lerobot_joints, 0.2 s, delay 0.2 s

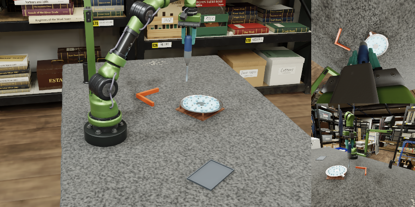R joints -23 31 19 57 -45 111 -64, 411 274 1053, 1 3 -100, 92 -40 0, 34. Camera -90 -1337 1534, 19 88 -43, 98 -21 1
{"j1.pos": -22.7, "j2.pos": 31.0, "j3.pos": 19.1, "j4.pos": 57.5, "j5.pos": -45.0, "j6.pos": 111.3, "j7.pos": -63.9, "grip.pos": 36}

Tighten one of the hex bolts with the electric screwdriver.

{"j1.pos": -16.8, "j2.pos": 35.9, "j3.pos": 14.4, "j4.pos": 53.9, "j5.pos": -42.3, "j6.pos": 107.8, "j7.pos": -53.4, "grip.pos": 0}
